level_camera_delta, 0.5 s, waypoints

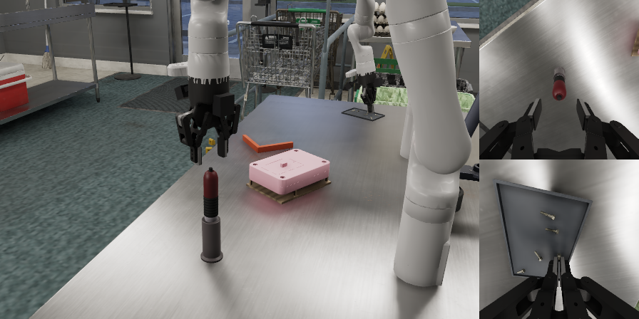R 544 549 1857, 20 97 -13, 57 0 82, 2. L -56 334 834, -1 100 0, 75 1 66, 55. Camera 579, 0 39 92, 100 0 0

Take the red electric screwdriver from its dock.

R500501500500500500499 L501573500502500500500
